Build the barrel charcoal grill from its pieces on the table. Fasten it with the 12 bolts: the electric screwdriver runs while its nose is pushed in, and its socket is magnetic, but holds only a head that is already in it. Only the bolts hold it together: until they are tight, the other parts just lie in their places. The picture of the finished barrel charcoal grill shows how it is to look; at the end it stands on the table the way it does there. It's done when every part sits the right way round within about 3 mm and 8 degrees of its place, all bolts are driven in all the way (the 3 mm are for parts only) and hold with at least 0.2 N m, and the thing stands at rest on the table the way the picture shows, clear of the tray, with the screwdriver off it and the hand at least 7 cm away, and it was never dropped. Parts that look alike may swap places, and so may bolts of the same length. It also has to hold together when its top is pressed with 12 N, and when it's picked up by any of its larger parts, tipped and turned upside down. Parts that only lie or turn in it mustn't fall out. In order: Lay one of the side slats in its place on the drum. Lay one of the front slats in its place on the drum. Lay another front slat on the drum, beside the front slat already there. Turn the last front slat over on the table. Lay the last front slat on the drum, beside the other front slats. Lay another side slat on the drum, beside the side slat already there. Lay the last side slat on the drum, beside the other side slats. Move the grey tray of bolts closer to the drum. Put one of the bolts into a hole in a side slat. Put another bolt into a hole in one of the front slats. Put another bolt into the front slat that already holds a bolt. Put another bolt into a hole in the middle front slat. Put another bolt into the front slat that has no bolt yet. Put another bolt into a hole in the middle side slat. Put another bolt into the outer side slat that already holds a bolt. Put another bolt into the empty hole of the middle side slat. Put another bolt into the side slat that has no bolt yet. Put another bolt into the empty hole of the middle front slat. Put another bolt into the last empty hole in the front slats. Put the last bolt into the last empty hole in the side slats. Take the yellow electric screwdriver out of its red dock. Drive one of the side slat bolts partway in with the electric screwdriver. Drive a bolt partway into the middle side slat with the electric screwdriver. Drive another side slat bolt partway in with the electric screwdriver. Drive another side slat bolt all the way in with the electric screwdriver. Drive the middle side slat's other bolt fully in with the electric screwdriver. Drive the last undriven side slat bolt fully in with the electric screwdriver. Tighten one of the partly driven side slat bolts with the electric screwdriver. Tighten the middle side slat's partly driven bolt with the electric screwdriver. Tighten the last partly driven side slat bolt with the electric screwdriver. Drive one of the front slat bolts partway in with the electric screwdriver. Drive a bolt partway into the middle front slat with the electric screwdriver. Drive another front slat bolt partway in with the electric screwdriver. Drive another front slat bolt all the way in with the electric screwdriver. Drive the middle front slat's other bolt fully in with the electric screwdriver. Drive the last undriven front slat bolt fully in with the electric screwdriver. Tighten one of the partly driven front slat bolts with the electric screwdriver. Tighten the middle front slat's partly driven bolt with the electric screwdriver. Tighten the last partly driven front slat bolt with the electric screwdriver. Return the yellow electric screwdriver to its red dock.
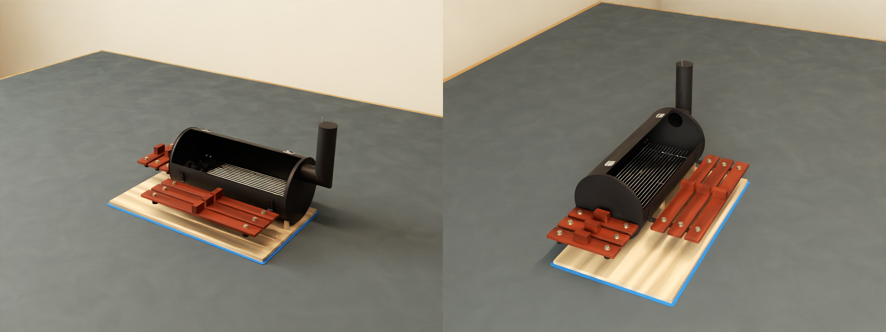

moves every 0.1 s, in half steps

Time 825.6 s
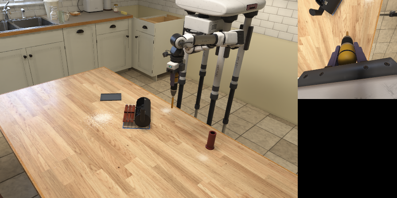C530 R543647547500600499560500580036e625593584

R413502567502528502500e448532459
R415504567502528502500
R415504569500528500500
R415502569500528500500
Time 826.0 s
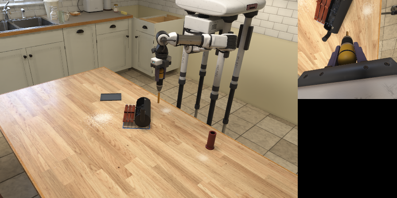C530 R522648564500600500577500564036e613596576

R415506567500528500500
R415510567500528500500
R415514567500530500500
R415518567500532502500
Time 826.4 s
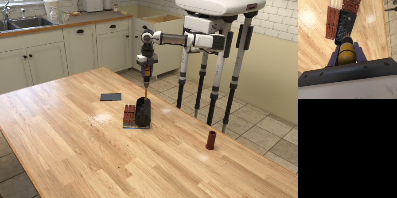C530 R503651578501600500589500545036e595596572

R418528562500532502500
R423540557500532502500
R438558547500530500500
R456572532500524500500
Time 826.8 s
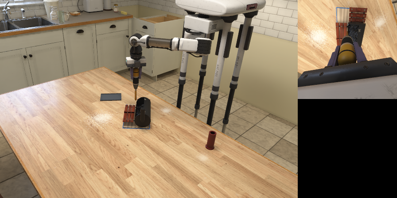C530 R488662589500600500597500524036e578601569

R476568518500514500500
R493548505500506502500
R500524500
hold
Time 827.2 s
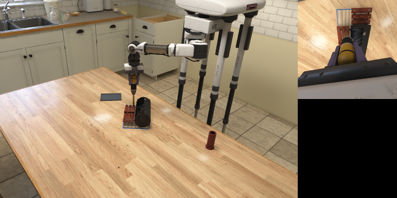C530 R486671590499600500598501520036e574607568

hold
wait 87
R500498502
R501498506
R503498508
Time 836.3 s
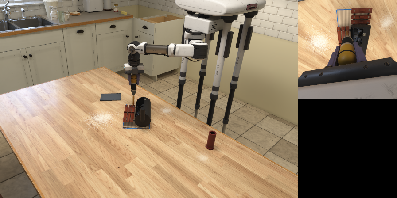C530 R486671590499600500598501520036e574607568

R504500512
R503500510
R501500506
R500502502
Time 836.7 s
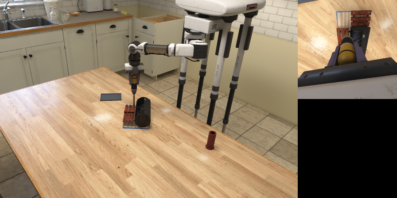C530 R487672592499600500598501520036e574607568

hold
R500500500
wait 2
R502498500
hold
R500498500
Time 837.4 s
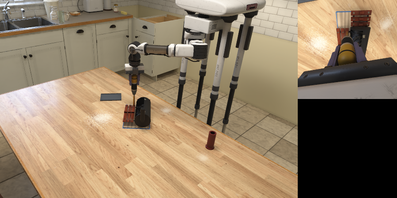C530 R487673592499600500598501520036e574607568

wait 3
R500498500
R500500500
hold
hold
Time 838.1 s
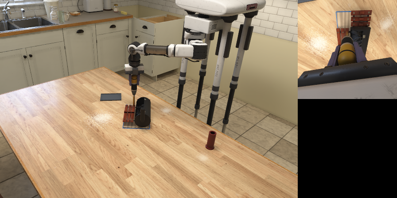C530 R487673592500600500598501520036e574607568

hold
hold
hold
hold
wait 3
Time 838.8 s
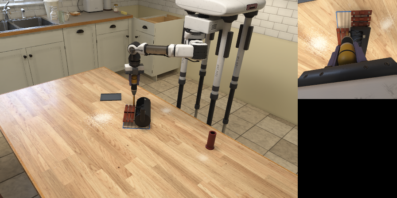C530 R487673592499600500598501520036e574607568

R500500500
hold
hold
hold
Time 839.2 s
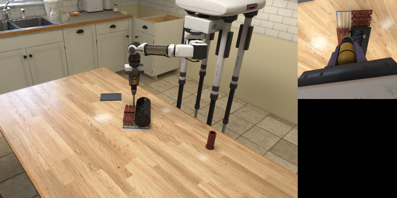C530 R486673592499600499598501520036e574607568

hold
R500496502502500498500
hold
R500498500
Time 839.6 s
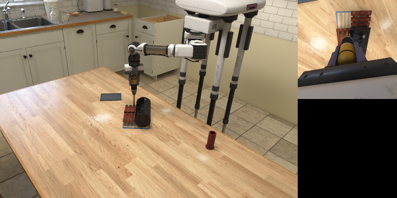C530 R486673592500600500598500520036e573607568

hold
R502500500
hold
hold
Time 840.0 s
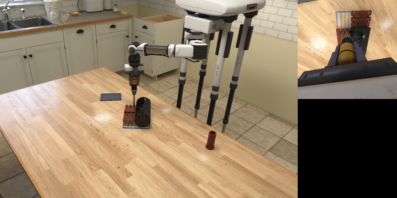C530 R487673592500600500598500520036e574607568

hold
hold
hold
hold
hold
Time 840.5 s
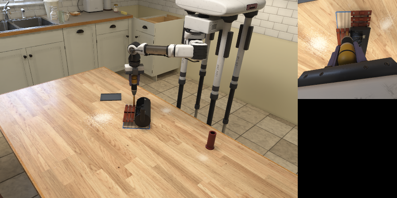C530 R487673592500600500598500520036e574607568

hold
R498500500
R498498498
R497498496
hold
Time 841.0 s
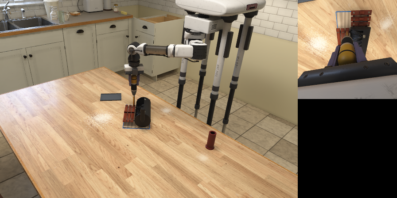C530 R486673592500600500598500520036e573607568

R502498500
R502498502
hold
R498498502
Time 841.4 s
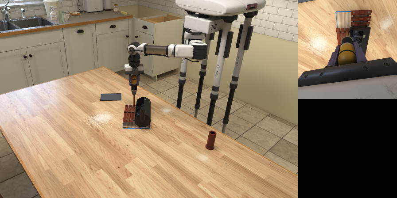C530 R487673592500600500598500520036e573607568

hold
hold
R500498500500492500500
R500500500500476500500
